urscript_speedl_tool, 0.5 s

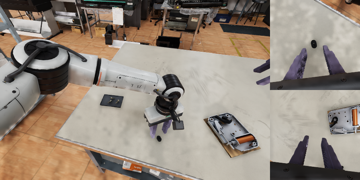R 416 271 340, -9 91 41, -13 40 -91, 35. L 99 515 267, 0 100 0, -93 -1 -36, 46. Base. Camera 1316, 0 70 71, 100 0 0

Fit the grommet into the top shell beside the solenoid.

speedl(in_tool([-0.001, -0.001, 0.000, 0.00, 0.00, 0.00]), a=5) # right
rq_move(184) # right
speedl(in_tool([0.000, 0.000, 0.009, 0.00, 0.00, -0.02]), a=5) # left
rq_move(196) # left
set_base([0.000, 0.000, 0.000])
